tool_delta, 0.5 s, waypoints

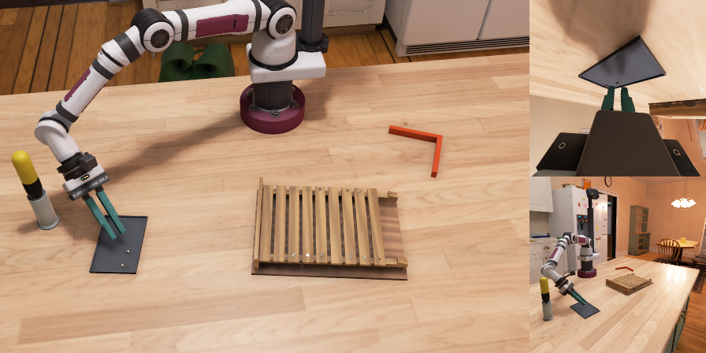R -311 952 720, 48 71 -52, 74 0 68, 11. Camera 995, 0 74 68, 100 0 0

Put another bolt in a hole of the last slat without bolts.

R495499539502480501500
